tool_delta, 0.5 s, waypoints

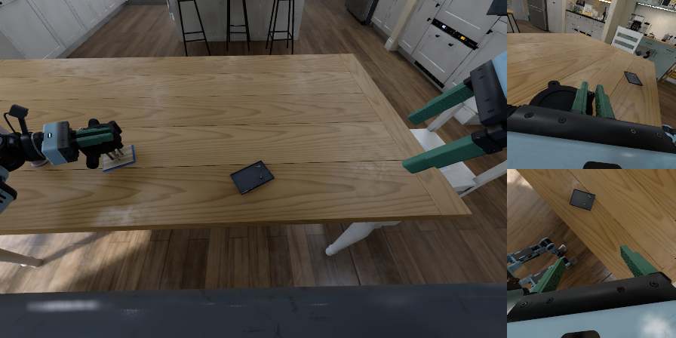R 246 204 205, -37 91 21, 48 0 88, 102. L -403 370 385, 84 21 50, 52 -1 -85, 15. Base. Head -1 54. Camera 1252, 0 81 59, 100 0 0

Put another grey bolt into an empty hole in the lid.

R500501499 L514500497500500499500 B500500500
